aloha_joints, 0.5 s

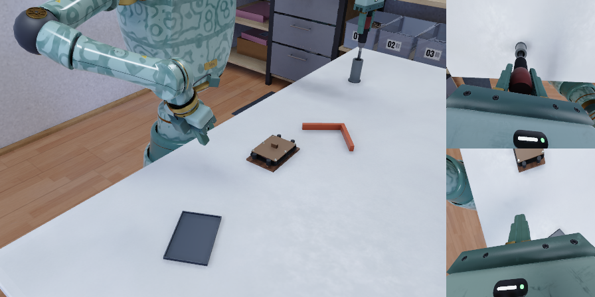R joints 75 74 -87 109 -99 72 -82, 411 -305 900, 0 42 -91, 100 0 0, 0. L joints 112 86 -112 92 -120 100 -35, 401 551 964, -1 0 -100, -18 -98 0, 34. Torso joints 330. Base. Camera 1019 -918 1446, -55 62 -55, 75 66 0
[1.947, 1.502, -1.951, 1.610, -2.096, 1.740, -0.606, 0.31, 1.310, 1.297, -1.512, 1.908, -1.734, 1.263, -1.438, 0.00, 0.330, 0.000, 0.000, 0.000]

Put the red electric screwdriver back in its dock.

[1.832, 1.474, -1.982, 1.581, -2.017, 1.546, -0.525, 0.22, 1.310, 1.297, -1.512, 1.908, -1.733, 1.262, -1.439, 0.00, 0.330, 0.000, 0.000, 0.000]
